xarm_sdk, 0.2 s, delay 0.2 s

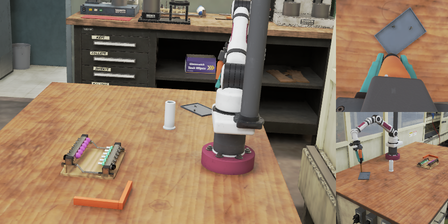R 16 -513 131, 29 -3 -96, -7 -100 1, 32. Camera 150 1472 652, 3 -95 -31, -100 -5 5
arm.set_servo_cartesian([15.8, -512.9, 130.7, 179.5, -17.1, -3.9])
arm.set_gripper_position(344)

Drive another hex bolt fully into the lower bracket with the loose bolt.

arm.set_servo_cartesian([15.2, -512.5, 135.1, 179.8, -16.4, -13.2])
arm.set_gripper_position(0)
